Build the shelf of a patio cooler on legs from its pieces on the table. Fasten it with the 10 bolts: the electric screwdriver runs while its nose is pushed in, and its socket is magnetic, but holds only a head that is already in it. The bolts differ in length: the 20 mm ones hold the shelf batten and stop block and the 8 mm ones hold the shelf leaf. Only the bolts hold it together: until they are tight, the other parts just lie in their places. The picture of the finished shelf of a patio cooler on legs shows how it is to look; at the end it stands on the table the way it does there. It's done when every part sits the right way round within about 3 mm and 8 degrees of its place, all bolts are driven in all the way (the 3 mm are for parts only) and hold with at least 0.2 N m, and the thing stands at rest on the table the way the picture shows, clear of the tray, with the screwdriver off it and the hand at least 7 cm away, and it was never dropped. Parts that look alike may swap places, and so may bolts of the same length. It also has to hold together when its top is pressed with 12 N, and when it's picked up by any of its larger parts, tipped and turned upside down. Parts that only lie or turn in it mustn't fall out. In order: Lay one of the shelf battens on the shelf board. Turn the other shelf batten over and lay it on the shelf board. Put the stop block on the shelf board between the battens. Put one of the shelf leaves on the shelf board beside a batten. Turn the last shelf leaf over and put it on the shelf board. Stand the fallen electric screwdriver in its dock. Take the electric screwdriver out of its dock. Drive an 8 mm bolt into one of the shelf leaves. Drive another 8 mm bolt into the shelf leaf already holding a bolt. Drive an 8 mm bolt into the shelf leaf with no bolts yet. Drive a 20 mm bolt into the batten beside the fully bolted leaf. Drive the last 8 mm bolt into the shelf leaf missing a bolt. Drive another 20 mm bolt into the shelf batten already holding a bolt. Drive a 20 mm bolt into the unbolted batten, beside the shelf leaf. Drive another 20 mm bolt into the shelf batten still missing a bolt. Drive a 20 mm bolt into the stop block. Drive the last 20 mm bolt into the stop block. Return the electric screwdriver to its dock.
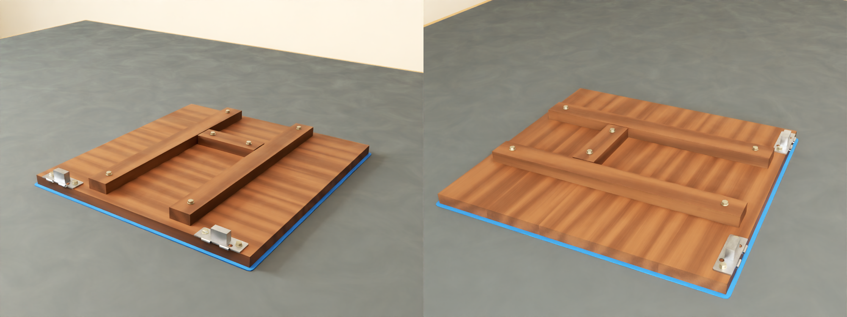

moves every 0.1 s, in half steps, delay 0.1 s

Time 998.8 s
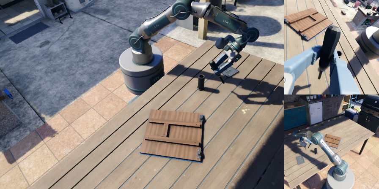C546 R570707478428567484478499597029e537634534

R444484405493488522500
R444486405493488522500
R443486405493488522500
R443488405491488522500
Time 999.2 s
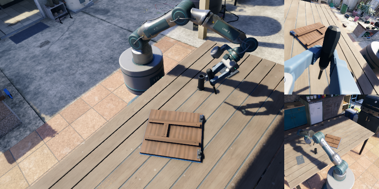C546 R559705458420554475470499595029e536638526

R443486405490488520500
R444488405490488520500
R447490406490488520500
R451496413492488520500
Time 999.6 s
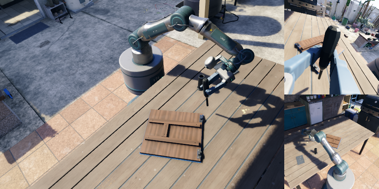C546 R547703438415540466463500593029e534642518

R456500426493488517500
R465510446495492510500
R476518468496496506500
R489516485
